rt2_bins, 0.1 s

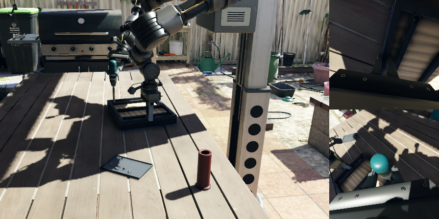R 545 -52 192, 35 69 -63, 89 -45 0, 36. L 383 166 45, 0 0 -100, 25 -97 0, 13. Base. Camera 453 1439 543, -10 -93 -34, -99 10 2

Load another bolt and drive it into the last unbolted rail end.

0 128 128 132 128 128 127 254 128 128 128 128 128 128 255 128 128 128
